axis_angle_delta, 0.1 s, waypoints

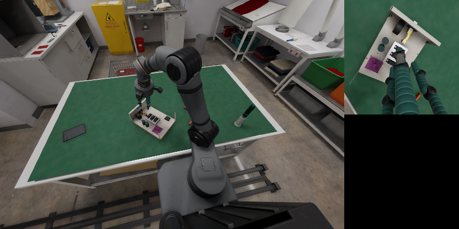R 547 215 202, 15 14 -98, 85 49 20, 44. Base. Camera 12 153 773, 58 -13 -80, -22 -98 0

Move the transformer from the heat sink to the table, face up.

position: 0.8 2.7 -4.0; rotation: -0.02 -0.33 0.95 6.1
base: 0.0 0.1 0.0
